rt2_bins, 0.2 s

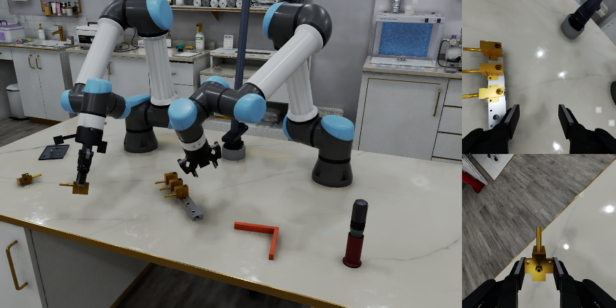R 625 -249 141, 47 1 -88, -63 -70 -34, 41. L 405 53 132, -56 -4 -83, -58 73 36, 60. Camera 1453 545 674, -86 -33 -39, -36 93 1

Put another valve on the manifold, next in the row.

0 127 161 136 143 106 123 162 126 137 138 118 149 132 71
